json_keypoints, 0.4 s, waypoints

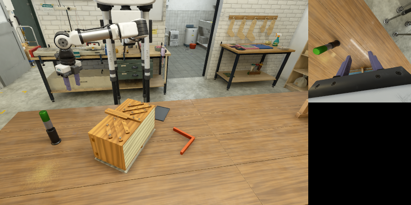R 694 -296 1018, -5 -7 -100, -86 50 1, 50. Base. Camera 1471 -6 1380, -83 14 -54, 16 99 2
{"arm": {"points": [700.6, -287.3, 1138.0, 724.5, -313.6, 1018.1, 663.9, -278.3, 1018.8]}, "base": [0.0, 0.0, 0.000]}

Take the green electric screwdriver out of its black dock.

{"arm": {"points": [675.5, -363.8, 1134.7, 705.8, -381.4, 1014.7, 645.2, -346.1, 1014.7]}, "base": [0.0, 0.2, 0.000]}
